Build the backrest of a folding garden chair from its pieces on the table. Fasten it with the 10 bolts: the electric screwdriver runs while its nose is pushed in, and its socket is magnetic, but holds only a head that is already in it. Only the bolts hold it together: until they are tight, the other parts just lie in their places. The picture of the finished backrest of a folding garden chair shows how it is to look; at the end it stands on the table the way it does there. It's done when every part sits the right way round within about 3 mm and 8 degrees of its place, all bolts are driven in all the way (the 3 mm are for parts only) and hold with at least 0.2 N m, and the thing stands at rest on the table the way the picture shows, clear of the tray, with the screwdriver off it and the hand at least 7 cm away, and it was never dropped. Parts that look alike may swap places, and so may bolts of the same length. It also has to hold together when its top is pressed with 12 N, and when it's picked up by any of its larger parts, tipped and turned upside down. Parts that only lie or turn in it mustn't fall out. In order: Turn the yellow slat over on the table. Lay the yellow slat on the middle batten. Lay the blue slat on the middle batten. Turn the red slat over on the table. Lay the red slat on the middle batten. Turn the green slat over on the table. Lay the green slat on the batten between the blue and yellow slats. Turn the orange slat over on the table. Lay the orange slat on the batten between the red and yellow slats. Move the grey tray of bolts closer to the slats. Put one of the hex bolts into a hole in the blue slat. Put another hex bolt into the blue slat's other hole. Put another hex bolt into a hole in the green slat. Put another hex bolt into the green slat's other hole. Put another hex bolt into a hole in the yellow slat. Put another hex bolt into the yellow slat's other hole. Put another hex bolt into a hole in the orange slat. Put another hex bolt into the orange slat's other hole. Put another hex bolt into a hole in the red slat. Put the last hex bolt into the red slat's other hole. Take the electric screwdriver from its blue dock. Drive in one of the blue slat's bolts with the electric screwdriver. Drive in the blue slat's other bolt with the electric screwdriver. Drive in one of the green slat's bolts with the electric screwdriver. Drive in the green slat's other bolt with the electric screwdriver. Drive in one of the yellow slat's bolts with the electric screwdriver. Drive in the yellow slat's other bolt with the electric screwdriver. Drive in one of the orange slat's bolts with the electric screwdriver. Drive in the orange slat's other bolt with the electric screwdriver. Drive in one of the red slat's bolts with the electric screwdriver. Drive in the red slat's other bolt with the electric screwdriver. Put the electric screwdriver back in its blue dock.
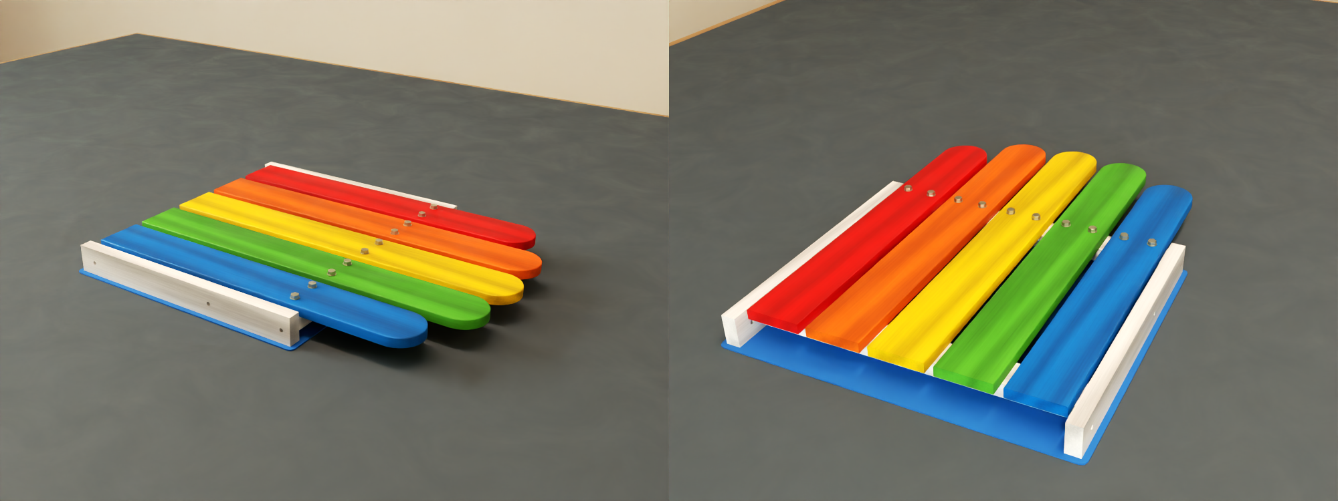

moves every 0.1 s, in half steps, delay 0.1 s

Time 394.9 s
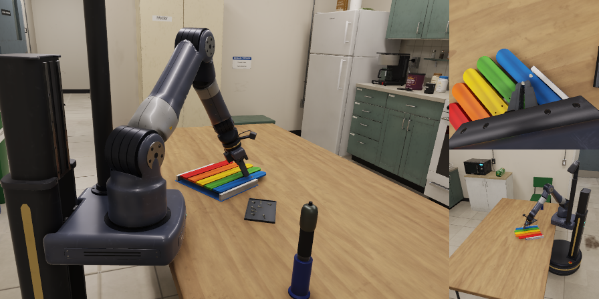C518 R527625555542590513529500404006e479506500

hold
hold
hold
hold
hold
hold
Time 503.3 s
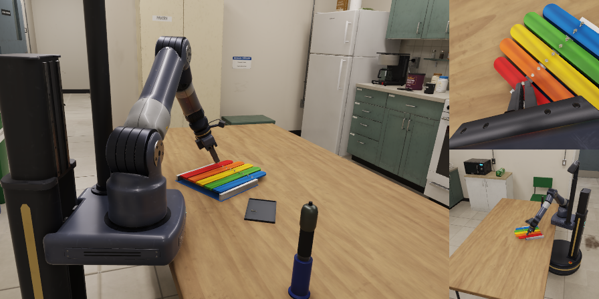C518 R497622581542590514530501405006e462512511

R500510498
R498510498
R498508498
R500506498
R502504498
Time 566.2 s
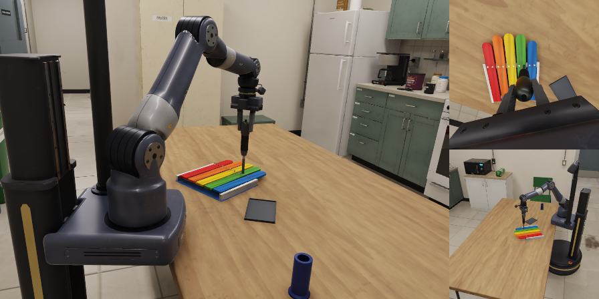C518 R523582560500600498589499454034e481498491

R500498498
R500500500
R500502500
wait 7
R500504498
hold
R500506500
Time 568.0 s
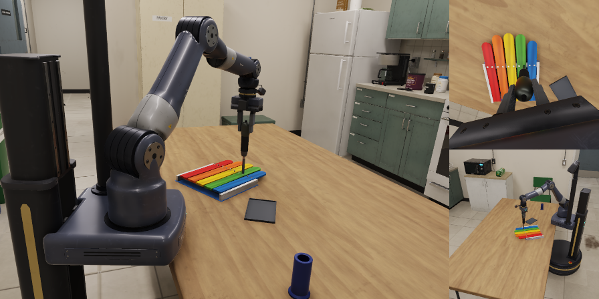C518 R523583559500600498589499454034e481499491

R500508500
hold
hold
hold
R500508500
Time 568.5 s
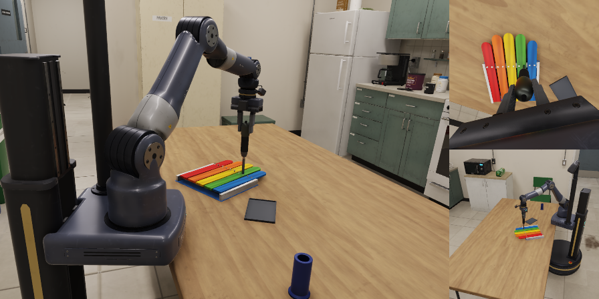C518 R523583559500600498589499454034e482499491

hold
hold
hold
hold
R500508500
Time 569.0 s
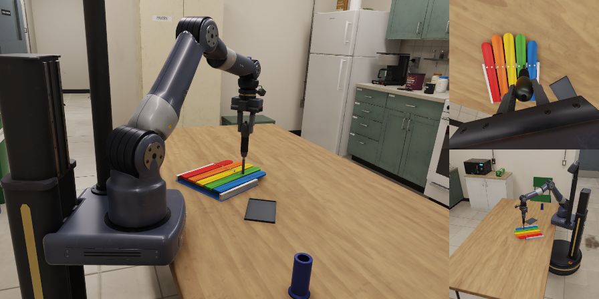C518 R523583559500600498589499454034e482499491

hold
hold
hold
R500508498
hold
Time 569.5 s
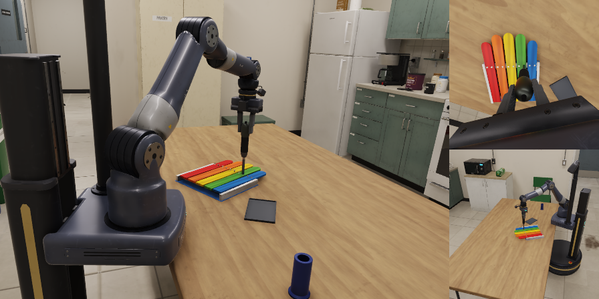C518 R523584559500600498589499454034e482499491

hold
hold
hold
R500508500
hold
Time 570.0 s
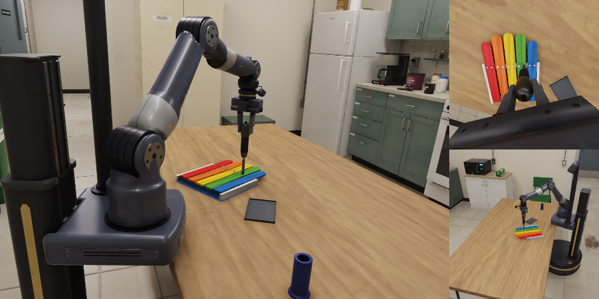C518 R523584559500600498589499454034e482499491

hold
hold
hold
hold
hold
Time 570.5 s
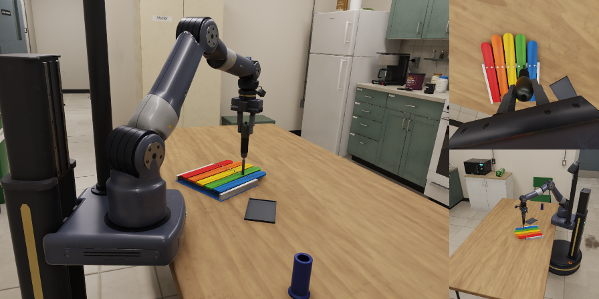C518 R523584559500600498589499454034e482499492

R500508498
hold
hold
hold
hold
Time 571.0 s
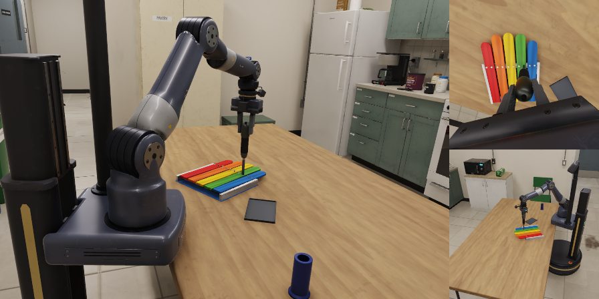C518 R523584559500600498589499454034e482499491

R500508500
hold
hold
hold
hold
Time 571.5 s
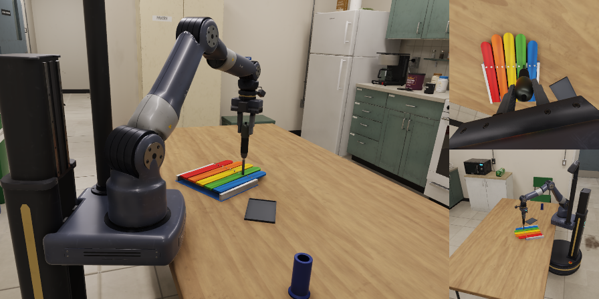C518 R523584559500600498589499455034e482499492

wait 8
R500506500
R500500500
R498494500
R498484502
R495476503
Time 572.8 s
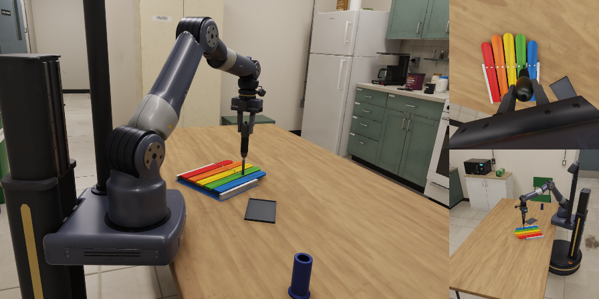C518 R523584559500600498589499454034e481499491

R488474510
R480486513
R482498511
R491500507
R496500501
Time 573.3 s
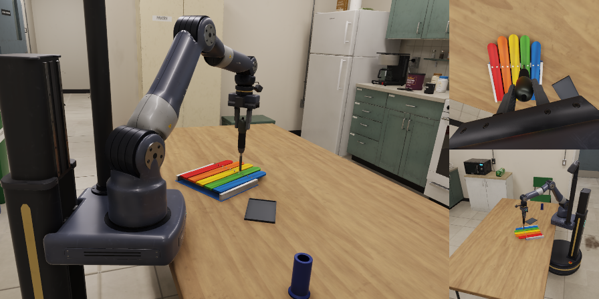C518 R520581562500600499589499454034e480498492

R498502500
R498504498
R500504498
R500504498
R500506498
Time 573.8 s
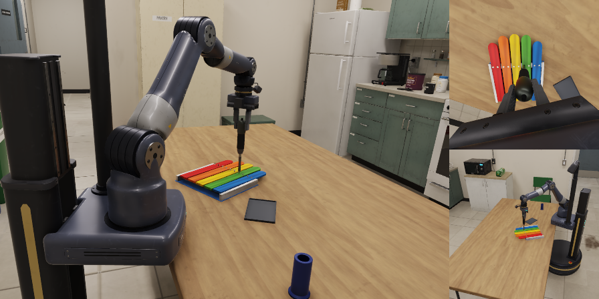C518 R520581563500600499589500454034e480499492

hold
hold
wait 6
R500500498
R499498496
R499498496
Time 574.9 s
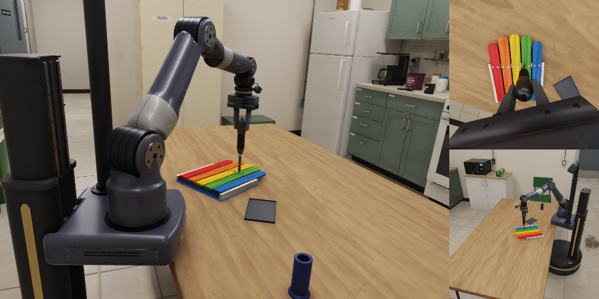C518 R520582563500600499589500454034e480499492

R499500494
R501502496
R501506496
hold
hold
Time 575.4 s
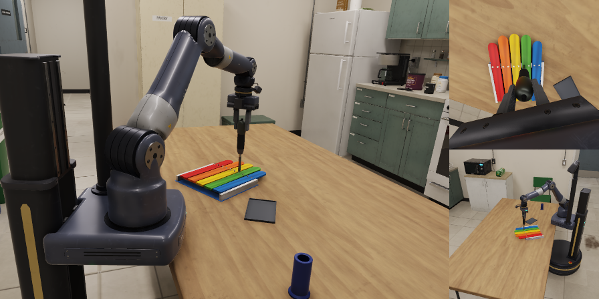C518 R520582563500600500589500454034e480498492

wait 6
R498500498
R499496496
hold
R501500496
R501502496
R501506496
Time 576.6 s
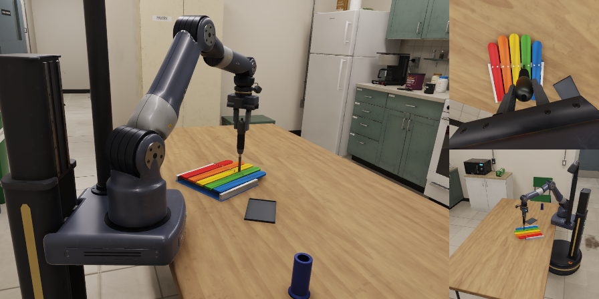C518 R520581562500600500589500454034e480498492

hold
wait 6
R498504498
R498506498
hold
R500508498
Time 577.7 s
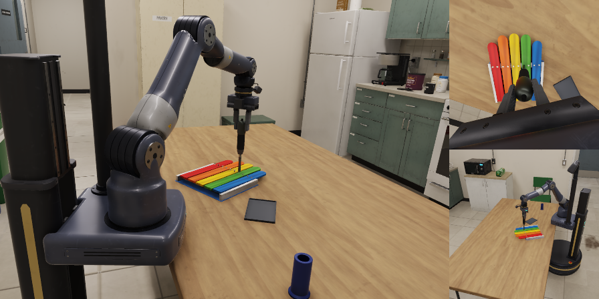C518 R520582562500600500589500454034e480498492

hold
hold
R500506498
hold
hold
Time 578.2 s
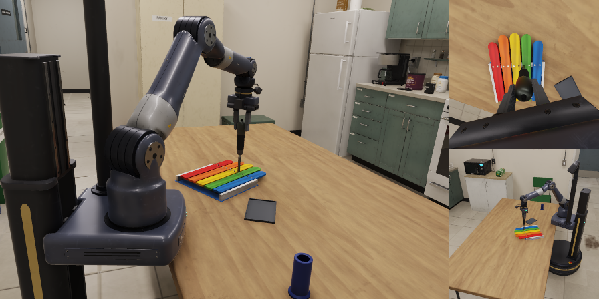C518 R520582562500600500589500454034e480498492

R500508498
hold
hold
R500506498
hold
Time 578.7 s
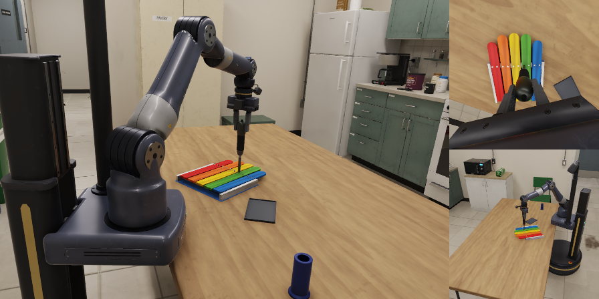C518 R520583562500600500589500454034e480498492

R500508498
hold
hold
hold
R501508496
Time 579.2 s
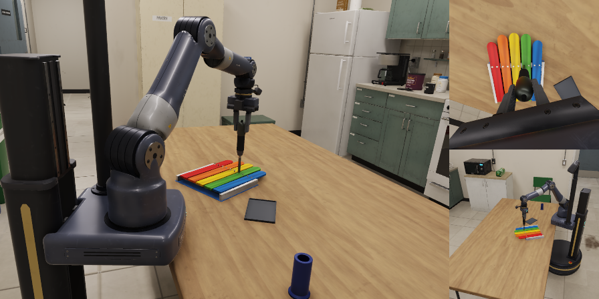C518 R520583562500600500589500454034e480499492

hold
hold
R500506498
hold
R500508498
